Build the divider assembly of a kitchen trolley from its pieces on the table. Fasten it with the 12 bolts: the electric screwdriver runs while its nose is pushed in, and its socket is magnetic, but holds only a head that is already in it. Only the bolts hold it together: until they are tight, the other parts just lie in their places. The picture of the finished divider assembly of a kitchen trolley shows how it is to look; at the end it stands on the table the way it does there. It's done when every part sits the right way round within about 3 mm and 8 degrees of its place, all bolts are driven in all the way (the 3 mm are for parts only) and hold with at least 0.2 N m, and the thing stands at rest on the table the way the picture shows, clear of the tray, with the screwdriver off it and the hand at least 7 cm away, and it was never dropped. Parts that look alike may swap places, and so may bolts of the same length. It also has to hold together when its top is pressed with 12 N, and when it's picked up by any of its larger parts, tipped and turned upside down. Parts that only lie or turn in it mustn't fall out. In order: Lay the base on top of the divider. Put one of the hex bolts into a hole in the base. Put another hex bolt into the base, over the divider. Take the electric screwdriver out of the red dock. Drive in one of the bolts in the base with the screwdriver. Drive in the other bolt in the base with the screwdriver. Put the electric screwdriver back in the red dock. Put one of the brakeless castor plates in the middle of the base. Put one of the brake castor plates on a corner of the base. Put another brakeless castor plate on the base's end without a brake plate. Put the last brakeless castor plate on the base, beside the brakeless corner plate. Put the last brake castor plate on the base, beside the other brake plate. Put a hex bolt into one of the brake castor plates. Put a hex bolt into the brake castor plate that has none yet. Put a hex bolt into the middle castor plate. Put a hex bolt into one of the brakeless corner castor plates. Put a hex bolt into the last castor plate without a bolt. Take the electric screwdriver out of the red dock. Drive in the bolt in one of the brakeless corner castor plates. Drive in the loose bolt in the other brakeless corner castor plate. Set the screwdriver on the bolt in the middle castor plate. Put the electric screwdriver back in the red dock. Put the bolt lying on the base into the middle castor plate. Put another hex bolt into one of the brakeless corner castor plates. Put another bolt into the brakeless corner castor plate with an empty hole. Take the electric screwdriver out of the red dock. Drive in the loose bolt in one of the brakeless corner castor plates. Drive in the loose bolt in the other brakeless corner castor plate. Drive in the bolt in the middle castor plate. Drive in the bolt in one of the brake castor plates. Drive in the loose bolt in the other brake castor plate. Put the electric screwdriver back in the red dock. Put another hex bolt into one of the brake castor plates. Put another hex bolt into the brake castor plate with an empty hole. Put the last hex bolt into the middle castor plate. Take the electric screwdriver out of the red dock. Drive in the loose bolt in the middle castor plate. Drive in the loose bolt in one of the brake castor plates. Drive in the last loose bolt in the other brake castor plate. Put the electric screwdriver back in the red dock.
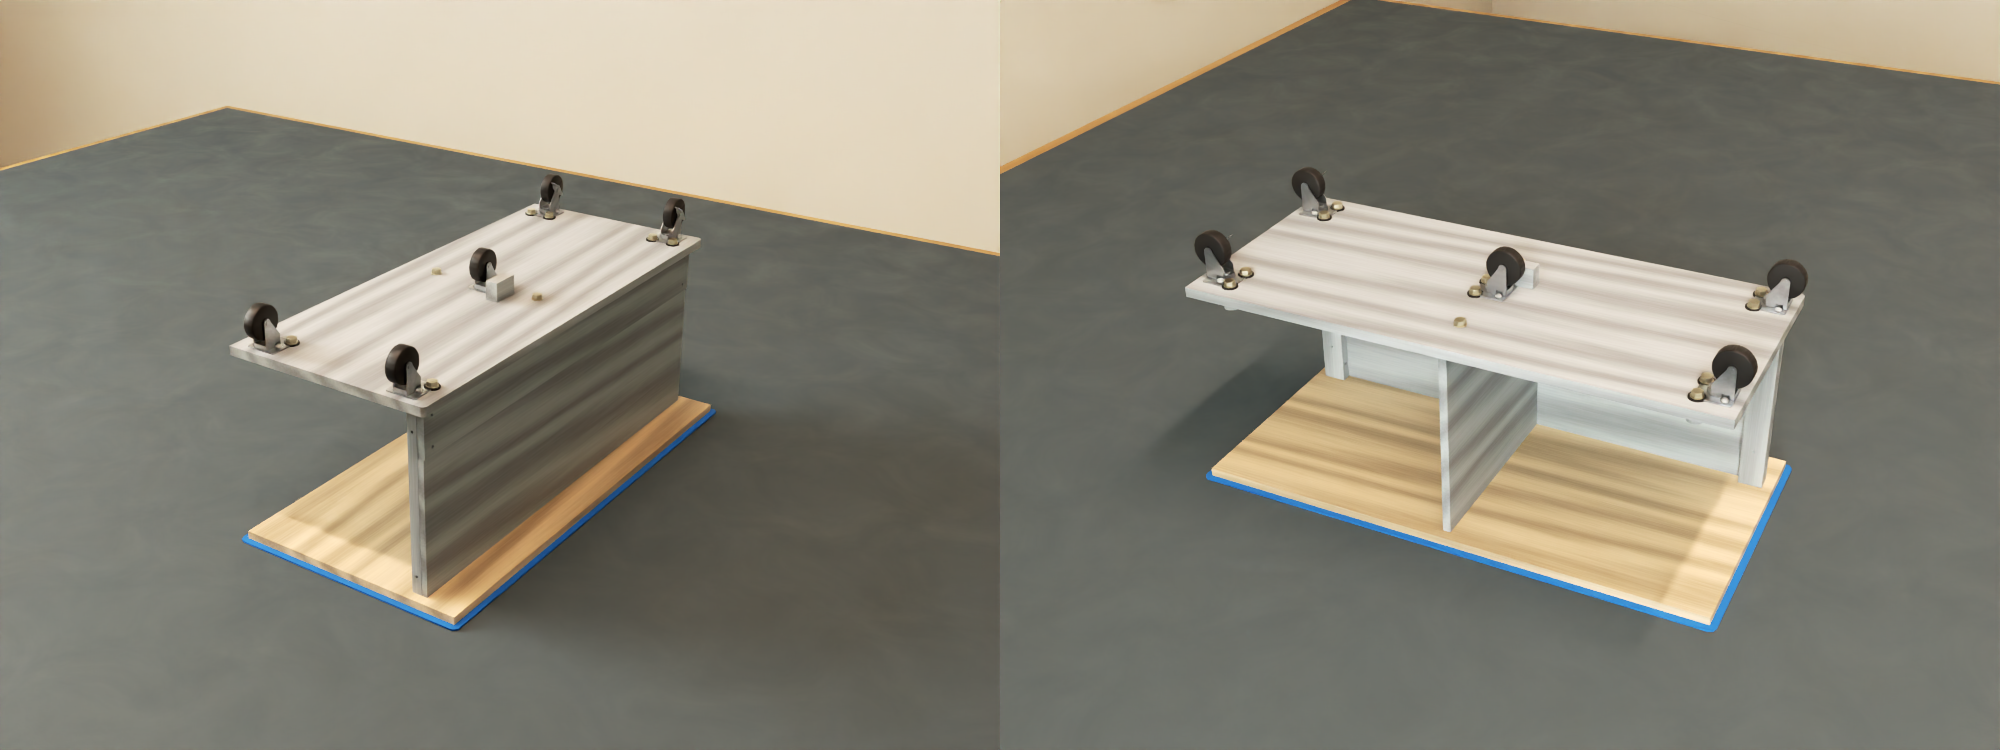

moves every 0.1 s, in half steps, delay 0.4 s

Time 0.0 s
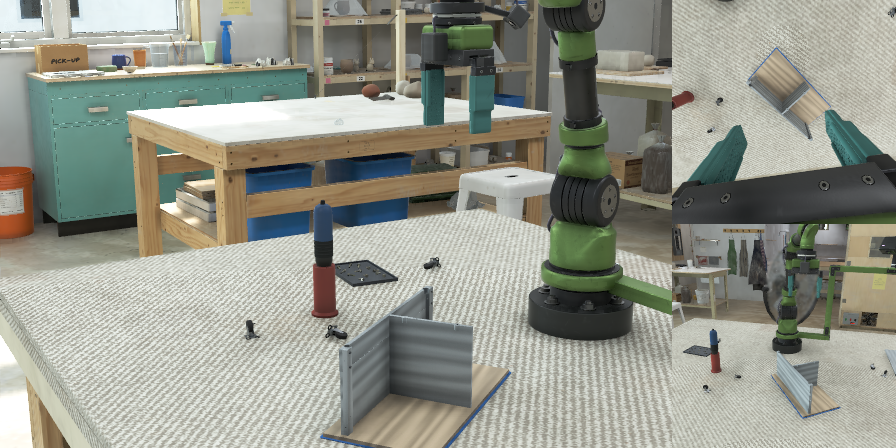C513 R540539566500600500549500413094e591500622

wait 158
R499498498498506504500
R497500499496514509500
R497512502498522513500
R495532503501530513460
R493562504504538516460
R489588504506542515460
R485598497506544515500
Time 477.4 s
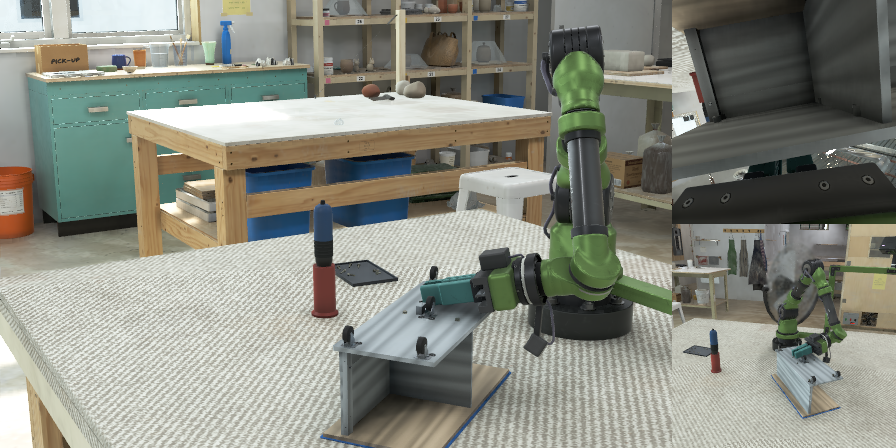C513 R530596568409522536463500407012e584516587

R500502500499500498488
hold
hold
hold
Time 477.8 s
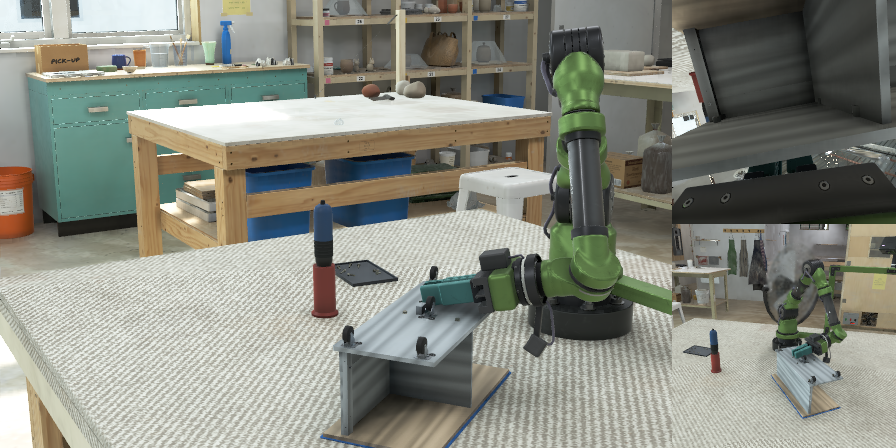C513 R530596568409522536463500407012e584517587

hold
hold
hold
hold
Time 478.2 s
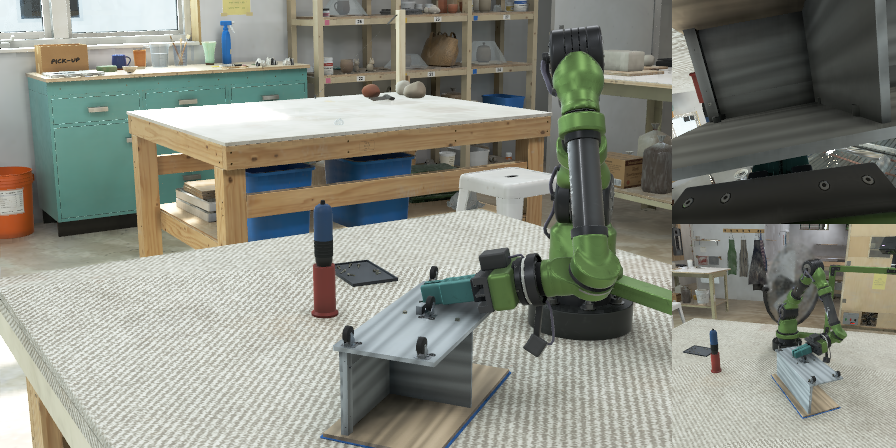C513 R530596568409522536463499407006e584516587

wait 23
R501500502
R501496502
R500490500
R500486500
R500472500506498494500
R499458503512496489500
R500446507518494478500
R501436511523492468500
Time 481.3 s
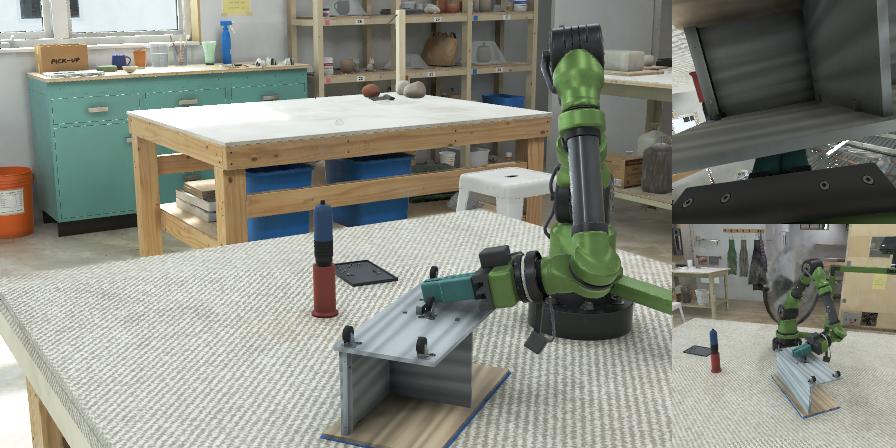C513 R531595568409523536463500407006e584516588

R503440514525490458500
R504450519525490451500
R505464518523488448500
R505478513519486448500
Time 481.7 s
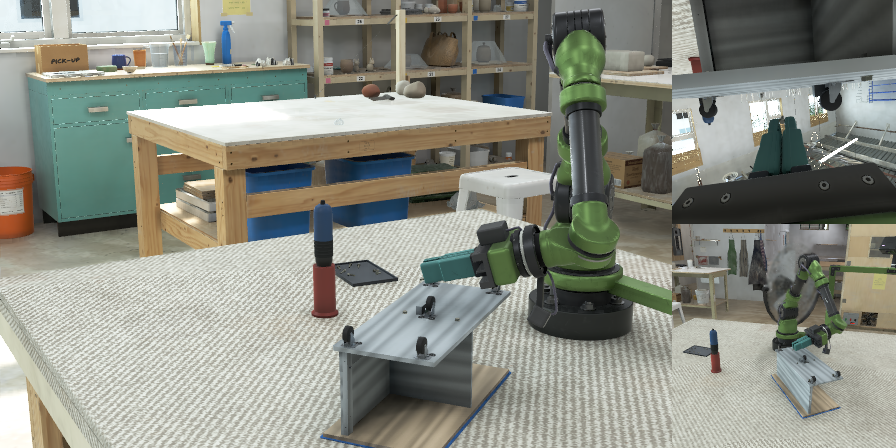C513 R531587569411529535466511406006e587509597

R501484506513482446500
R499486498509478447500
R497484486503472450500
R493482472498468453500
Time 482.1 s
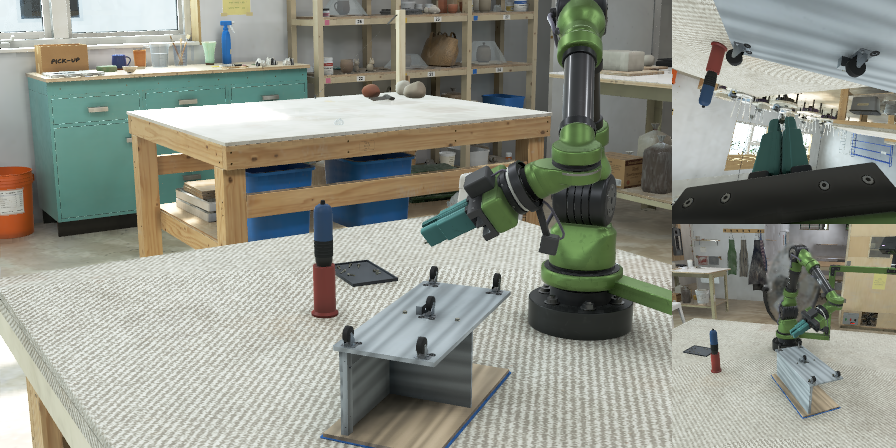C513 R532576572423553535483536408006e592502615

R488484459492464454500
R486492451489460456500
R484510444488458454500
R486532439488456454500
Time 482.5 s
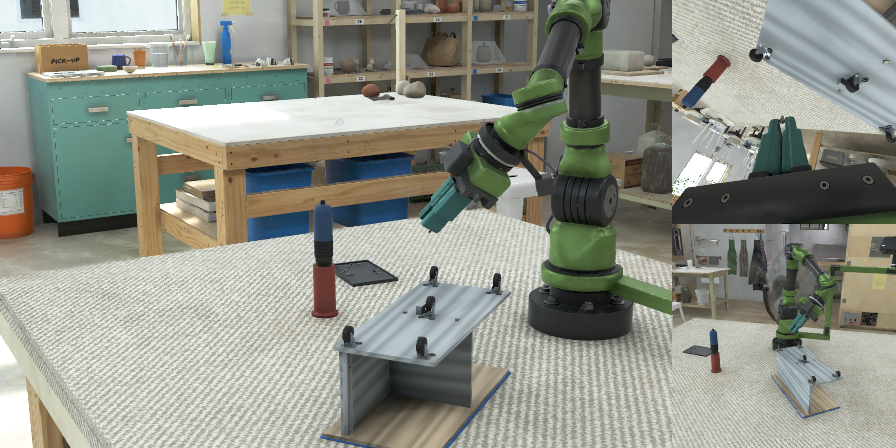C513 R532572572444578528515543411006e594500622

R490556446490460458500
R493574460495466464500
R497574474499474470500
R499564487501480478500
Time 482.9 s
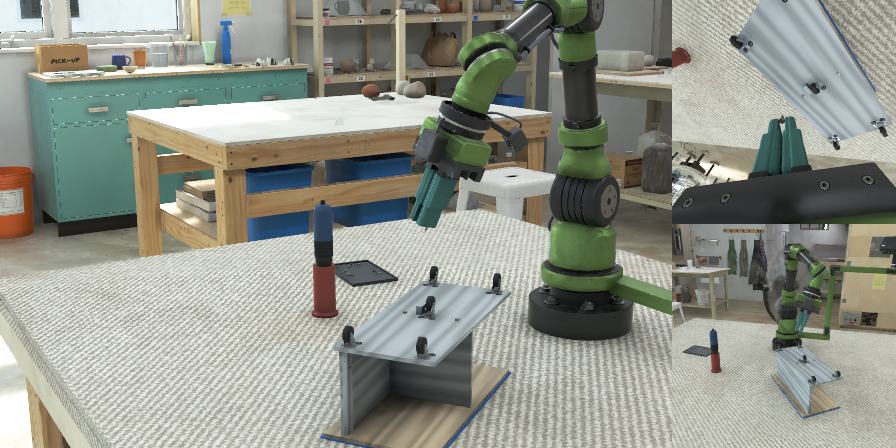C513 R529571561470595508553524418006e589501619

R500548493504486486500
R501534497504492491500
R502520499501496495500
hold
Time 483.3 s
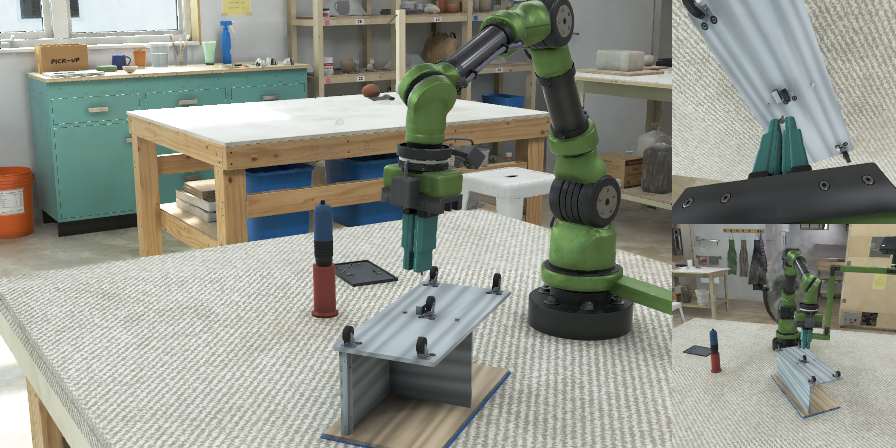C513 R527585552497600499576502435006e576507611

hold
hold
hold
hold
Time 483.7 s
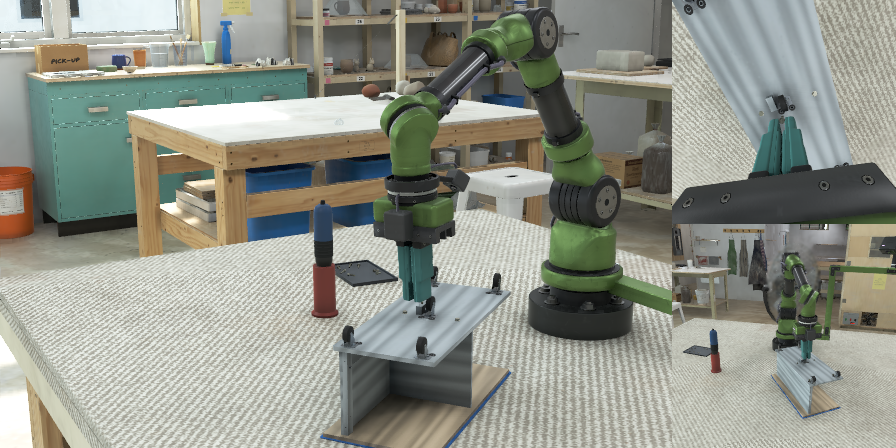C513 R527593551505600501580496440006e570510607

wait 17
R500506500
R498514501
R498516501
R500512500
R500508500
R499506498
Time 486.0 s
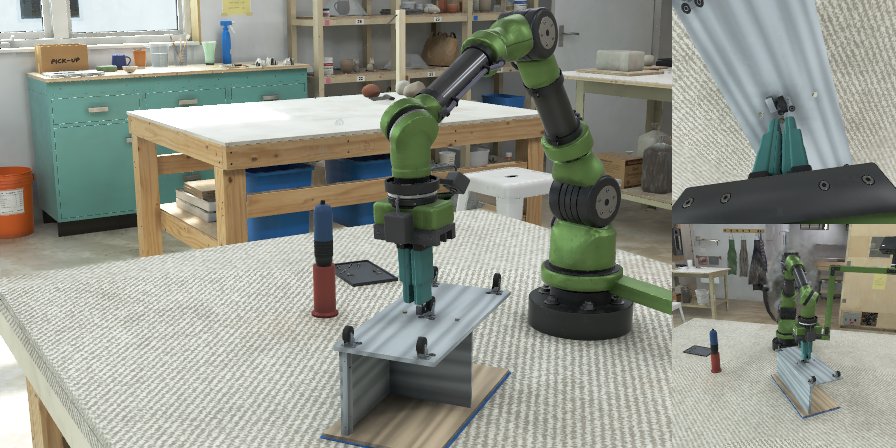C513 R527594551505600501580496440006e570510607

R499504498
R500504500
hold
R500502500
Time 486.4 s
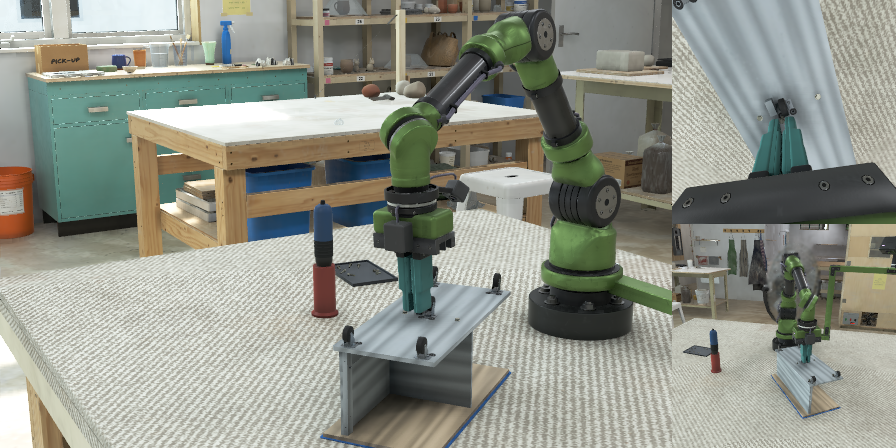C513 R527596551505600501580496440006e569511607

R500502500
R500502500
R501504502
hold
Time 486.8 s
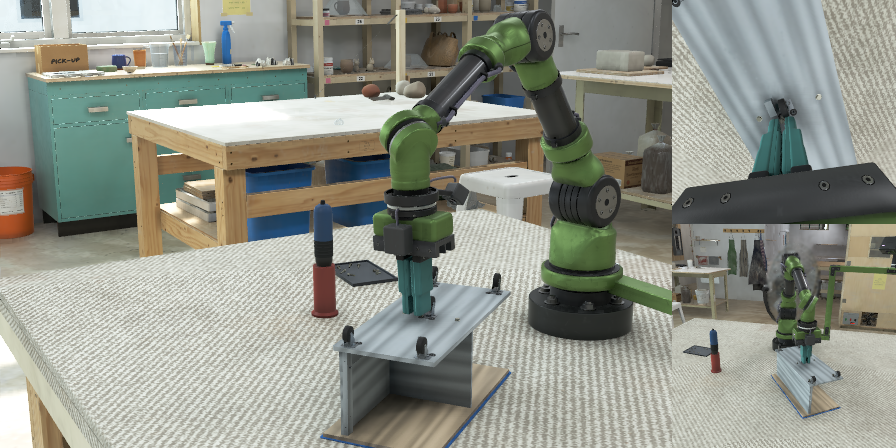C513 R527597551505600501580496440006e569511606

hold
hold
hold
hold
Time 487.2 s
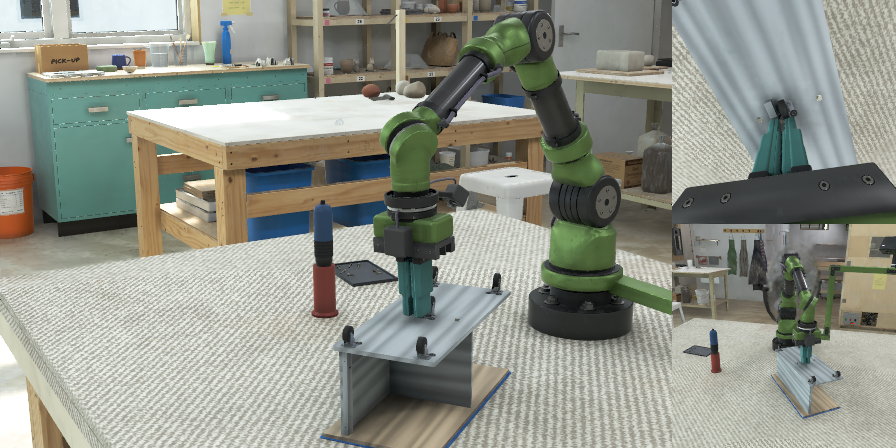C513 R527598551505600501580496440006e569511606

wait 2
R499502498
hold
R499504498
hold
R500504500
R500504500
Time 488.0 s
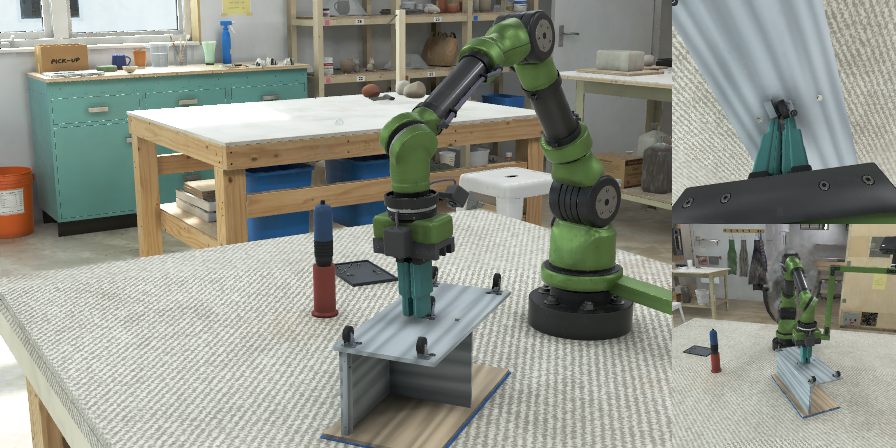C513 R526598551505600501580496440006e569511606

R500504500
hold
hold
hold
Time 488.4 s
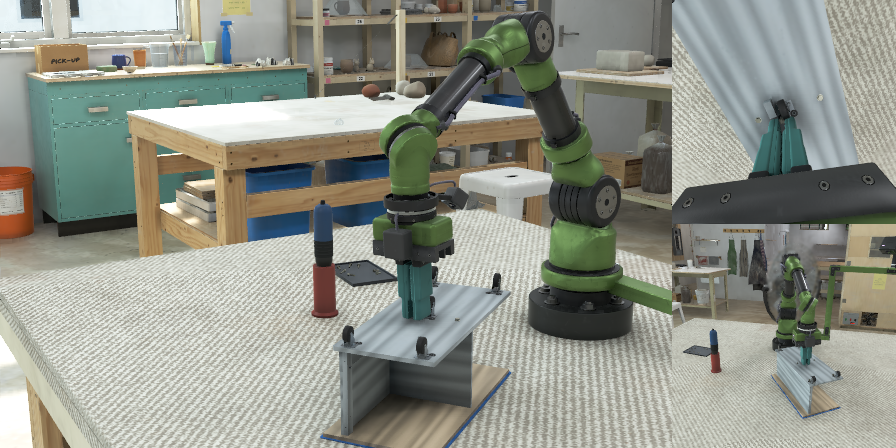C513 R526599551505600501580497440006e569511606

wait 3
R501502502
R502502503
hold
R499502503
hold
R497502499
R499502498
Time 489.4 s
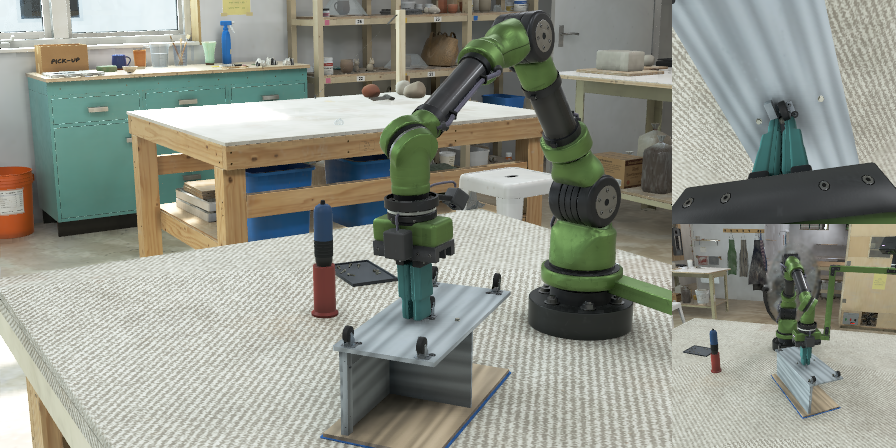C513 R526599551505600501580497440006e569511606

R501502497
R503502498
hold
R504502500
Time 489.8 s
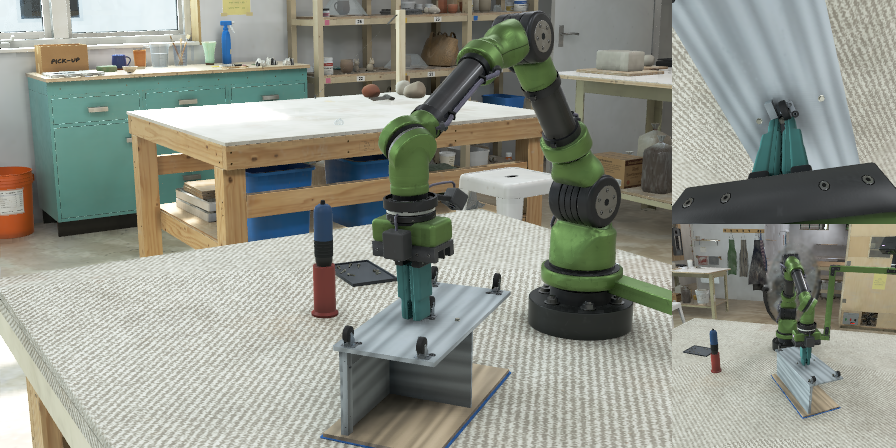C513 R526599551505600501580496440006e569511606

R504502502
hold
R501504502
R500504500
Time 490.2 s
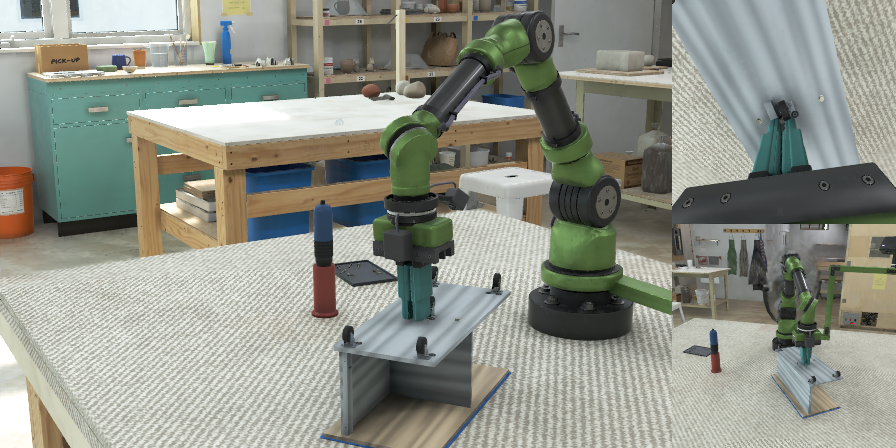C513 R526599551505600501580497440006e569511606

hold
hold
hold
hold
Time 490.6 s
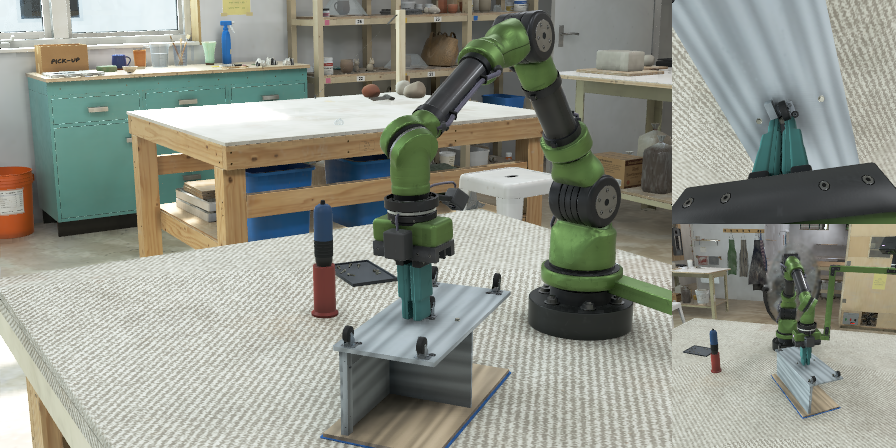C513 R526599551505600501580497440006e569511606

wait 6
R500502500
R500502500500500500515
R500500500500500500506
hold
hold
hold
hold
hold
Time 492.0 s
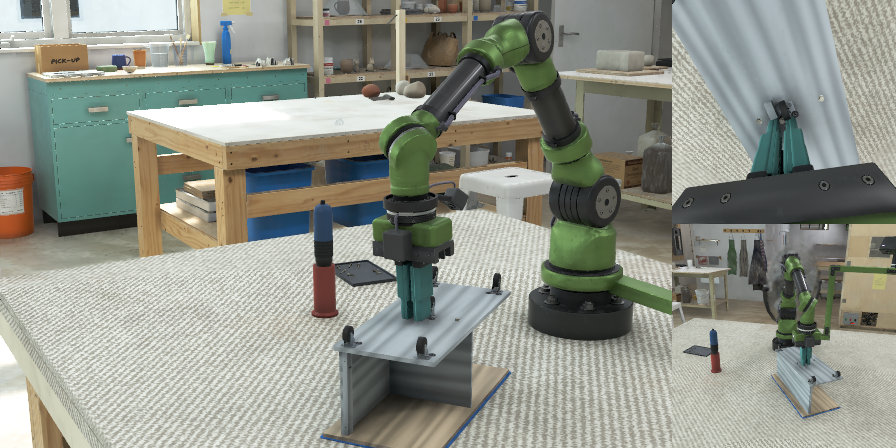C513 R526599551505600501580496440015e569511606

R500498500
R500492500
R500486500
R500484500
R500478500
R500472500
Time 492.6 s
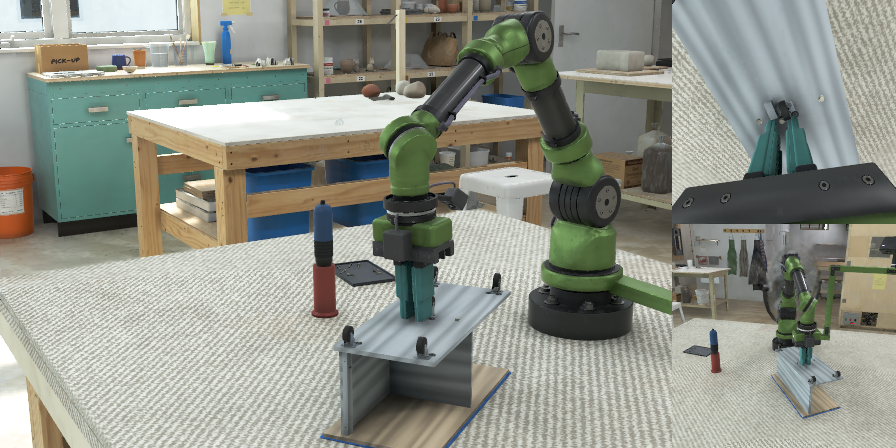C513 R526599551505600501580496440012e569511606

R502478499
R502490499
R500498500
hold
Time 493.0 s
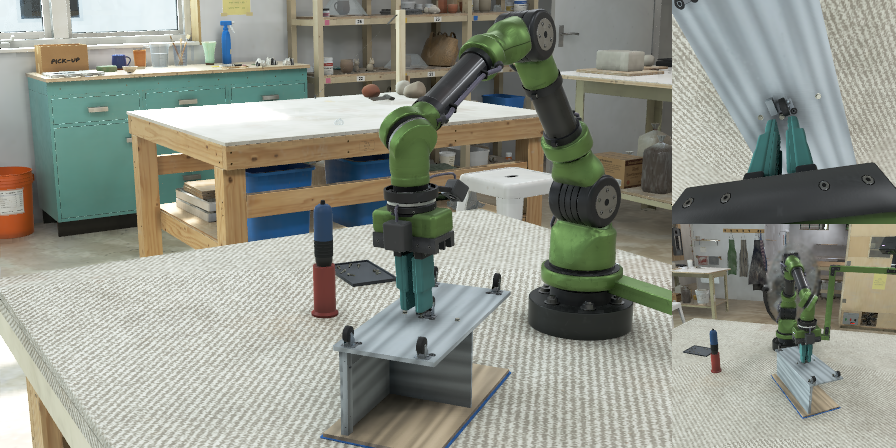C513 R526595551505600501580496440012e570511607

hold
hold
hold
hold
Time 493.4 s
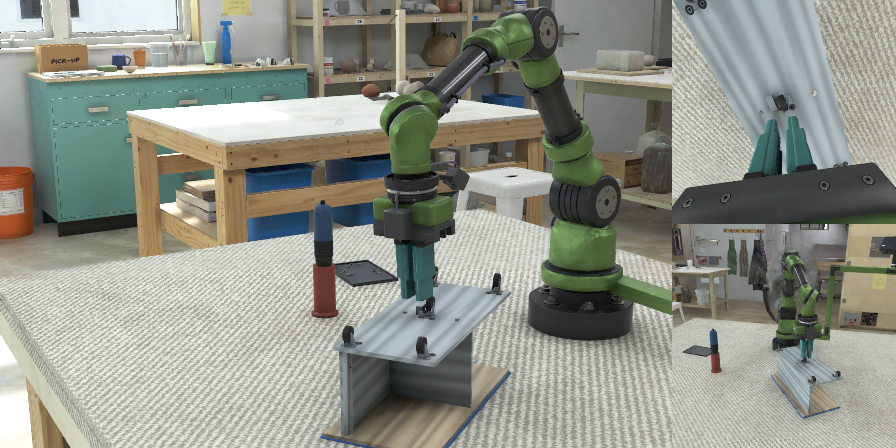C513 R526592551505600501580497440012e570510607

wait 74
R499494505500504500500
R495482515501514502500
R492468530501528502500
R490454547501542502500
R487448563502554503500
R486448577504564502500
R485456587505570501500
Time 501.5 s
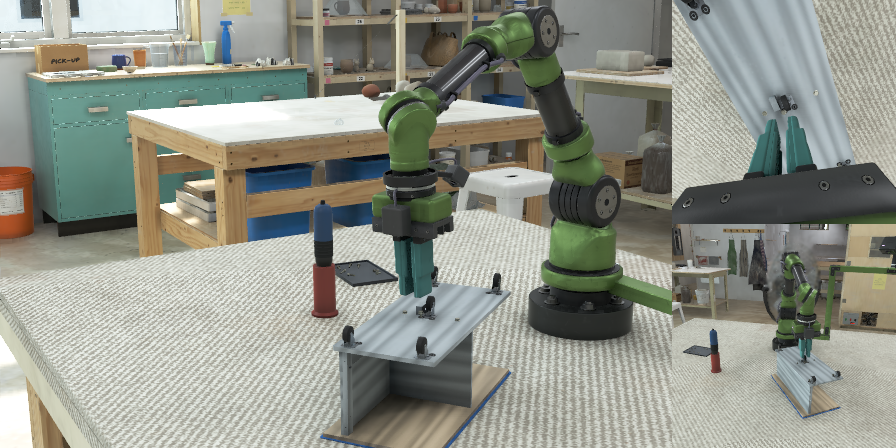C513 R526590552505600501577497437012e571509608

R484466590505570501500
R484476590504570500500
R487486590505570497500
R486494593505570497500
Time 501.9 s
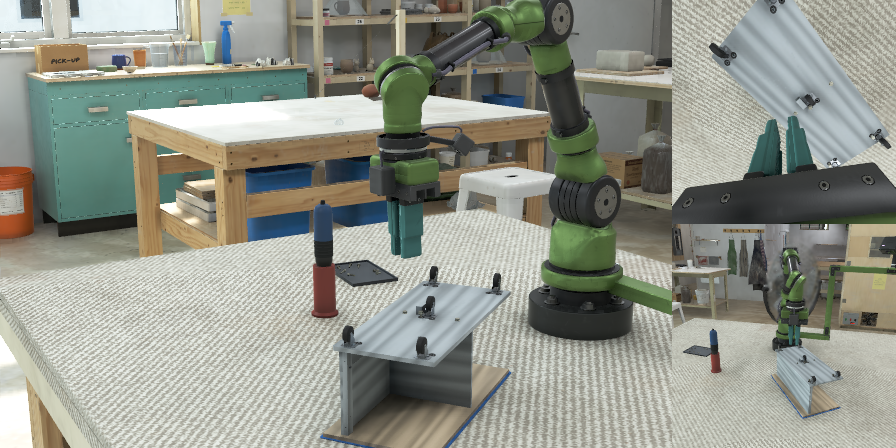C513 R523580566503600501547499411012e578504616

R487500595508570498500
R489506594508570498500
R487512595505570497500
R488516597504570495500
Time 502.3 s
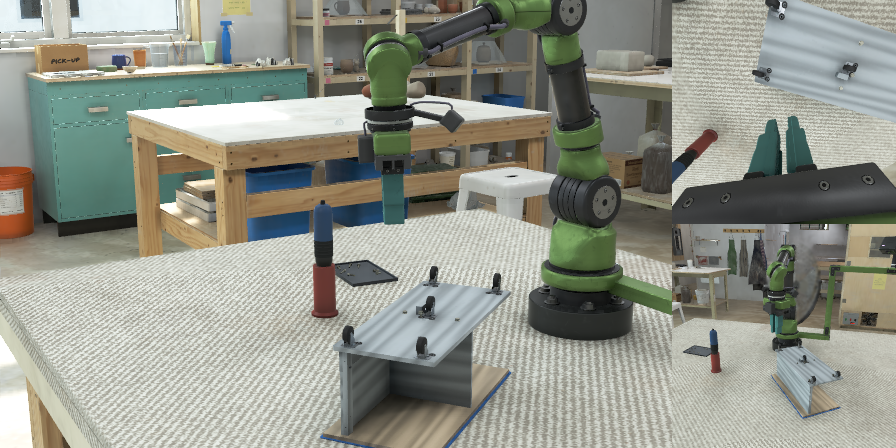C513 R520574586504600502494503400012e584502623

R490518596506570494500
R490520596507570496500
R488520597507570496500
R488522597505570497500
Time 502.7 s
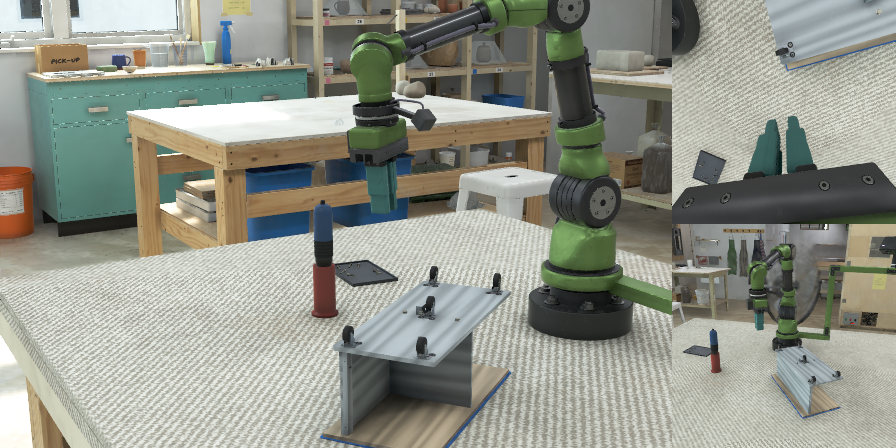C513 R518575607508600503443507418012e586501627

R490522596505570497500
R490524596505570497500
R489526594506570499500
R489530594508568498500
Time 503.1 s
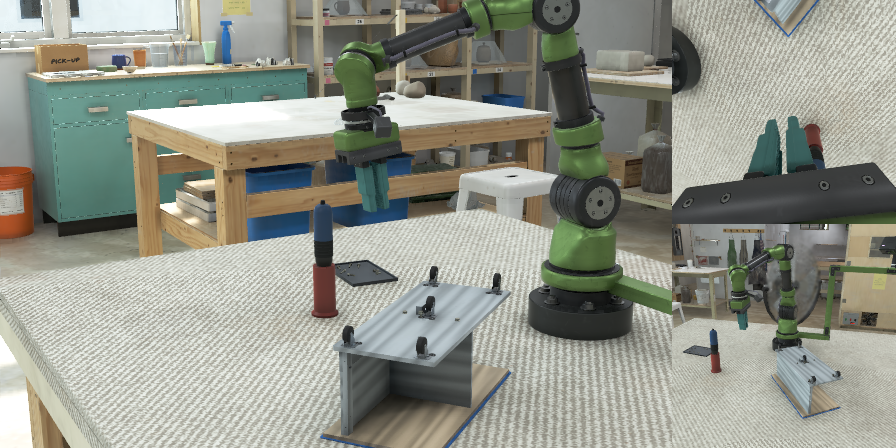C513 R516579628513599501409513460012e583501629

R488534592508568498500
R486538593508570498500
R488542592509570500500
R489548589511570499500
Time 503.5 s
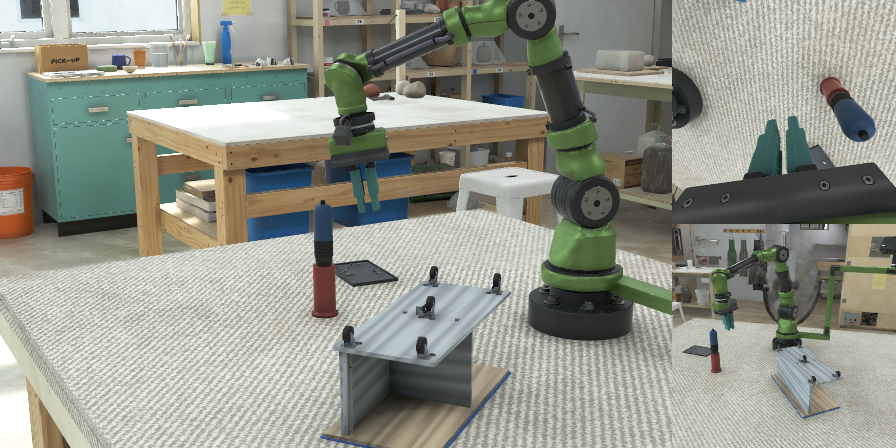C513 R513585649515599497402516514012e576503631

R488556588511568499500
R489562585511566499500
R491566581512564498500
R492570574512560498500
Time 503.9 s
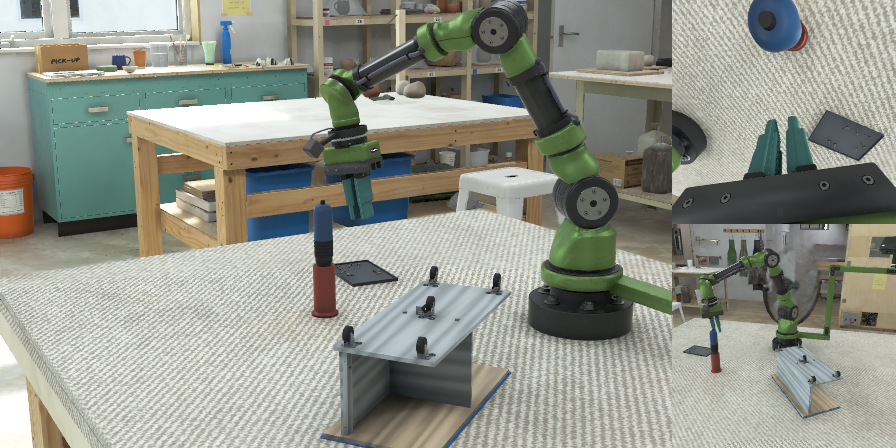C513 R511593670515599494424515563012e564509635

R492570567512554498500
R492564555511546496500e458552531
R493556543510538497500
R496544532508528498500
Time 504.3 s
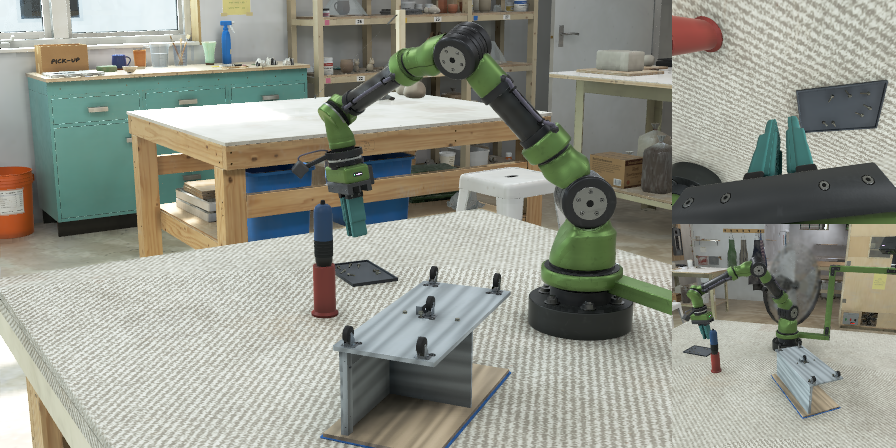C513 R509607689515599494466511593012e550519641

R498532524506520499500
R497522515504512500500
R498510508
hold
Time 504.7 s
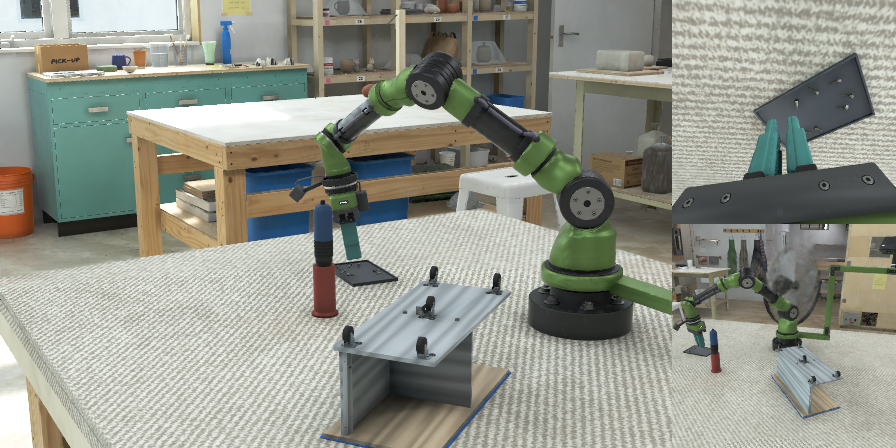C513 R507621702517599496502503600012e540531647

R500500500500500500500
hold
hold
hold
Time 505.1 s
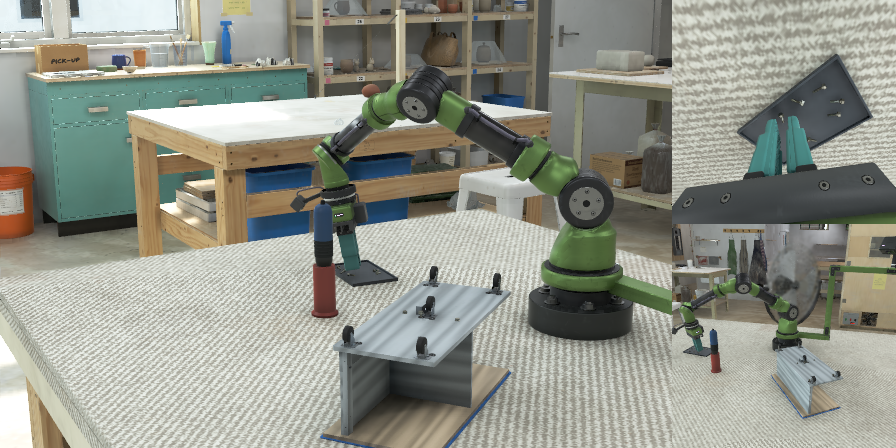C513 R507626706517598498513500599012e537536649

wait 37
R501506497500498500500
R501512497500496500500
R501514497
R502514499
R500512500
R500508500
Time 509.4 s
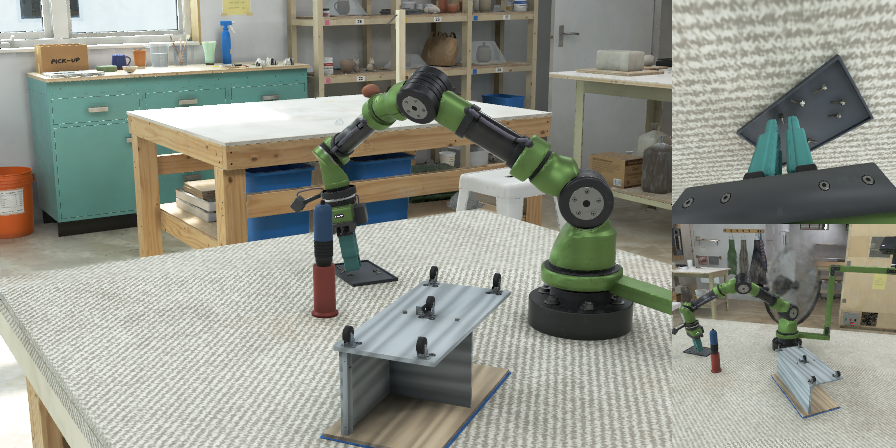C513 R507627705518598498512500599012e537536649

hold
R500502500500500500488
hold
hold
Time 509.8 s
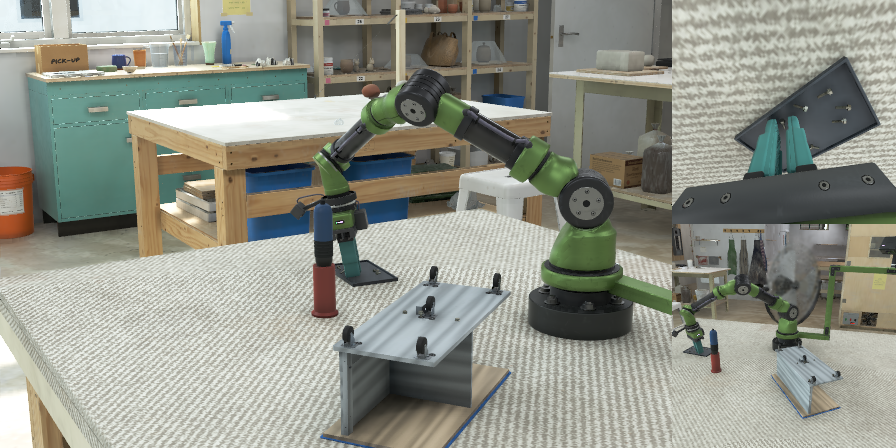C513 R507629705518598498511500599012e536537649

hold
hold
hold
hold
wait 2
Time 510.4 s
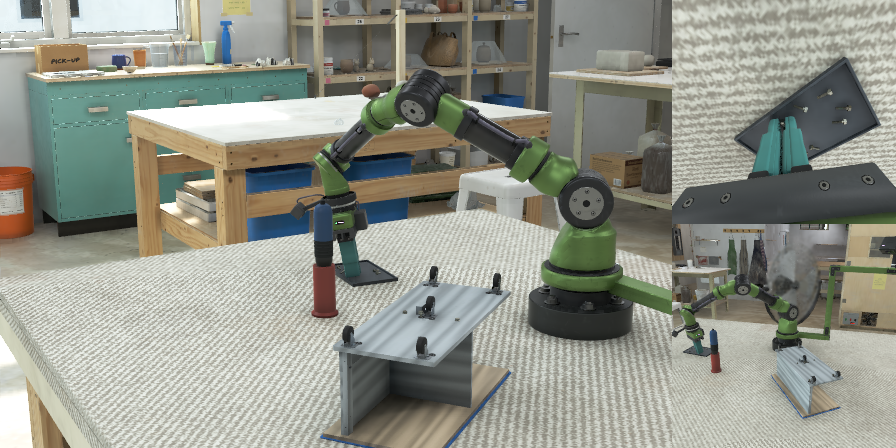C513 R507630705517598498511500599006e536537649

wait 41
R500500500
R500498500
R500494500
R500488500
R501482497498498501500
R501472486495488507500
R502460471489474513500
R504446454481462520500
R508434442479452524500
